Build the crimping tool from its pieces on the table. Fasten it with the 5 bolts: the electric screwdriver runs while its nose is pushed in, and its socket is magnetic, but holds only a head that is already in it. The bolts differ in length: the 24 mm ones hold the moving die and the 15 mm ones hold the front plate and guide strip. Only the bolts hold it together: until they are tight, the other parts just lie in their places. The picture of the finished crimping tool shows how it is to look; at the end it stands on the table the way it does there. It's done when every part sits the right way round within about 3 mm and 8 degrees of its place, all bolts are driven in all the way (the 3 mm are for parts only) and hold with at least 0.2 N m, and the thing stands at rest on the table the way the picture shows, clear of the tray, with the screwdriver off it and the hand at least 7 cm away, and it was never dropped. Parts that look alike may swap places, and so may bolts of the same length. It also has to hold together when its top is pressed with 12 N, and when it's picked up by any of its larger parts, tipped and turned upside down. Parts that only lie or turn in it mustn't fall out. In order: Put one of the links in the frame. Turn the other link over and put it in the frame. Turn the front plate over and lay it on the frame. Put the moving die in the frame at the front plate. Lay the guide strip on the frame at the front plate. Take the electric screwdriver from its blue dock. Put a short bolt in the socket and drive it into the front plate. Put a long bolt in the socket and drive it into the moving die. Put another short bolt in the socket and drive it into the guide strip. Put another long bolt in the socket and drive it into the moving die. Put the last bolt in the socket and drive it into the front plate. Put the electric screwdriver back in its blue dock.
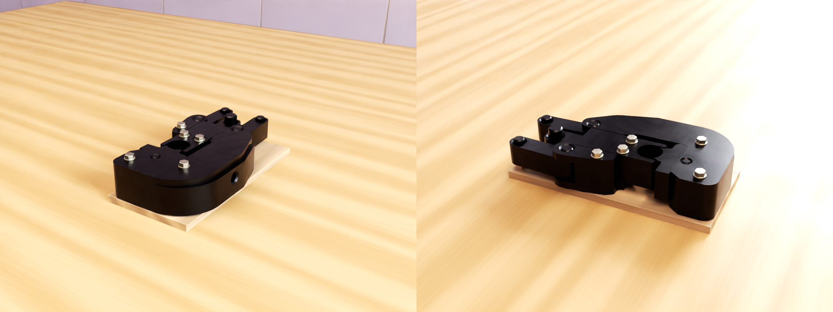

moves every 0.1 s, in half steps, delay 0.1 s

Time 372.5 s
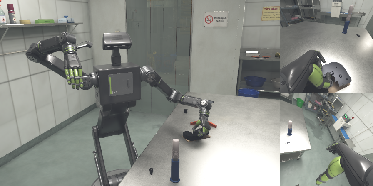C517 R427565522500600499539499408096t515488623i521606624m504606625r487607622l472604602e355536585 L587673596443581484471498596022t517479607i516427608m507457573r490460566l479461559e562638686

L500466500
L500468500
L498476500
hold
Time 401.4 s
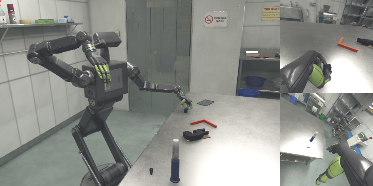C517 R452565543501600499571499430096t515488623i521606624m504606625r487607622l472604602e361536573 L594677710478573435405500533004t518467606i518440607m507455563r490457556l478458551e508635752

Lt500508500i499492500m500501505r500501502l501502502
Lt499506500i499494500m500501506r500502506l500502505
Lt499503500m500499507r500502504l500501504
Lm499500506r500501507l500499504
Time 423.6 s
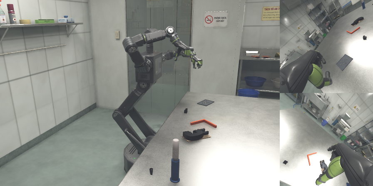C517 R578565672501600499593499463072t515488623i515605624m506544575r490540566l479539560e483536665 L636611812509598482453521586016t517475606i517431607m506457574r490460566l479461559e577589899

hold
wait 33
R500504502506502499500
R502510508516502497500
R503516512528504496500e495518487
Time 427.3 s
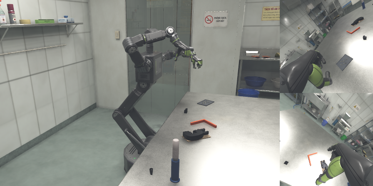C517 R579566674502600505593500462072t515488623i515605624m506544575r490540566l479539560e483537664 L636611812509598482453521586016t517475606i517431607m506457574r490460566l479461559e577589899

R506520517540508495500
R509522523552510493500e491534479
R510522528563514490500e490544475
R513516532576516491500e490552472
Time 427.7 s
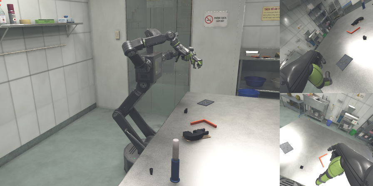C517 R581571680509591540590510457072t515488623i515605624m506544575r490540566l479539560e481544660 L636611812509598482453520586016t517475606i517431607m506457574r490460566l479461559e577589899

R516510533587520493500e491560469
R519502529595524495500e493570469
R523492521606526499500e493578469
R526484508615526503500e498584472
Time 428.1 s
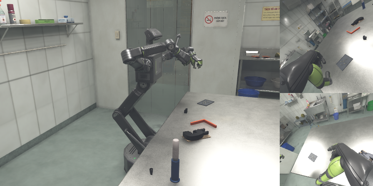C517 R586570689523543587583538460072t515488623i515605624m506544575r490540566l479539560e480559653 L636611812509598482453521586016t517475606i517431607m506457574r490460566l479461559e577589899

R531482493623528509500
R535484474631528516500e503600479
R539496454636526523500
R544516439640522530500
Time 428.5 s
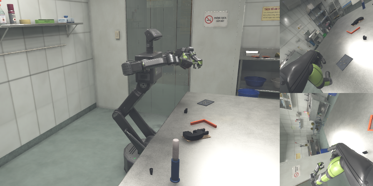C517 R594563684542459581571571499072t515488623i515605624m506544575r490540566l479539560e481580649 L636611812509598482453520586016t517475606i517431607m506457574r490460566l479461559e577590899

R550542431644518538500e516602497
R557572434647512543500e521602503
R560604446646506547500
R559634470643500552500e529604518
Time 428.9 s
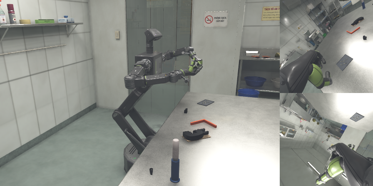C517 R605574668565425514554559560072t515488623i515605624m506544575r490540566l479539560e483597648 L636611812509598482453521586016t517475606i517431607m506457574r490460566l479461559e577589899

R558654501642494557500
R553662535636488558500e534592531
R545658562625484556500
R535640574612484553500
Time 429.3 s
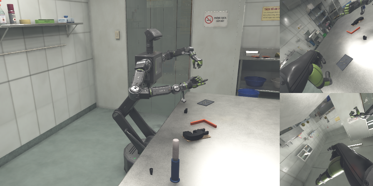C517 R620613671591485462536484592072t515488623i515605624m506544575r490540566l479539560e492623656 L636611812509598482453521586016t517475606i517431607m506457574r490460566l479461559e577589899

R527616574597486550500
R520588563580488546500
R515566550566490539500e525532519
R511550539554492533500e521528520
